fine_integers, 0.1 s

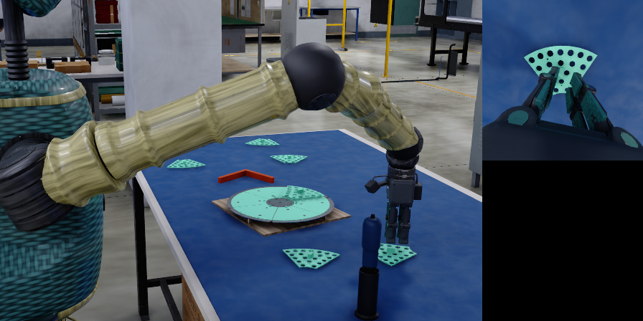R 889 -87 52, 0 0 -100, 41 91 0, 24. Base. Camera 107 -1346 646, 28 92 -27, 96 -29 0
88867,-8696,5244,6556,30717,61,2430,0,0,0

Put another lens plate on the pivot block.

88976,-9110,4312,6560,30715,63,2429,0,0,0
